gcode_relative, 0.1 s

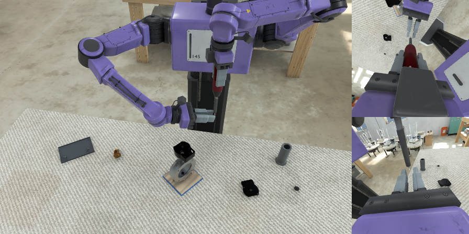R 386 15 249, -25 95 -20, 97 26 0, 18. L 383 31 426, -1 0 -100, -96 -28 1, 35. Camera 1136 -5 1008, -69 -10 -72, -12 99 -3

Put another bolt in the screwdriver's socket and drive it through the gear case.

T1 G91 G1 X4.3 Y-14.8 Z2.7
T2 G91 G1 X1.5 Y-0.9 Z3.3 A-0.2 B-0.2 C0.5 S0.3
